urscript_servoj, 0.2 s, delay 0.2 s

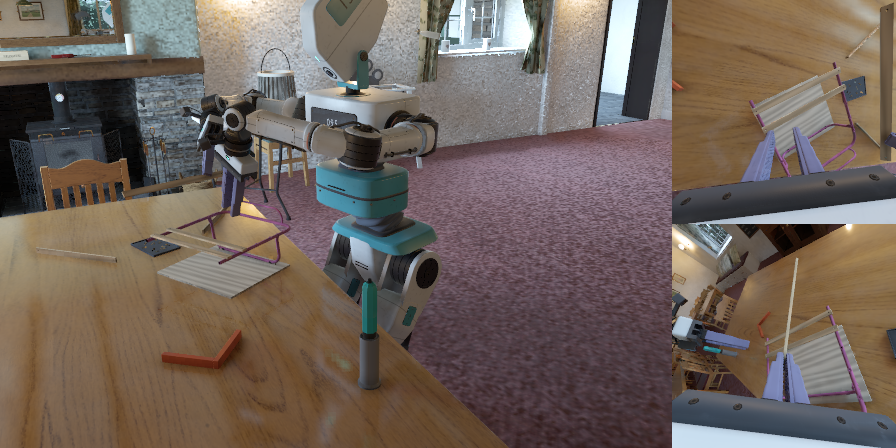R joints 119 92 -110 128 -68 49 -136, 430 -231 1033, 47 62 -63, -1 -71 -71, 5. L joints 95 21 -82 86 -78 83 -114, 484 -9 996, 0 -32 -95, 0 -95 32, 34. Torso joints 330. Base. Camera 1187 1276 1477, -59 -73 -35, -77 64 -2
servoj([2.0802, 1.6136, -1.9178, 2.2427, -1.1935, 0.8609, -2.3810]) # right
rq_move(246) # right
servoj([1.6657, 0.3715, -1.4300, 1.5058, -1.3560, 1.4519, -1.9915]) # left
rq_move(188) # left
set_torso([0.330])
set_base([0.000, 0.000, 0.0000])

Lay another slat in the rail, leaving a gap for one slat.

servoj([2.0213, 1.3362, -2.0569, 2.2901, -1.5337, 0.5724, -1.9973]) # right
rq_move(255) # right
servoj([1.5034, 0.3671, -1.3055, 1.4045, -1.3087, 1.2094, -2.1550]) # left
rq_move(168) # left
